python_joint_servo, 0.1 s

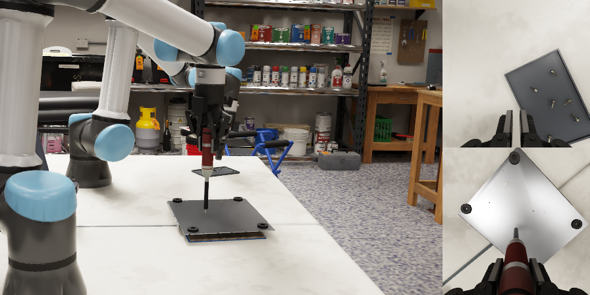R joints 36 6 103 109 90 -14, 398 -3 219, 0 1 -100, 77 -64 0, 32. L joints -31 9 119 118 88 -32, 500 518 83, -14 -12 -98, 0 99 -12, 8. Camera 232 -1391 485, 14 97 -19, 99 -13 4
right.servo_j([0.636, 0.110, 1.790, 1.906, 1.567, -0.236])
right.gripper.move(0.032)
left.servo_j([-0.544, 0.161, 2.085, 2.062, 1.528, -0.557])
left.gripper.move(0.008)

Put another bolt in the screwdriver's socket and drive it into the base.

right.servo_j([0.637, 0.110, 1.788, 1.903, 1.568, -0.235])
right.gripper.move(0.022)
left.servo_j([-0.606, 0.145, 2.182, 2.316, 1.538, -0.740])
left.gripper.move(0.009)
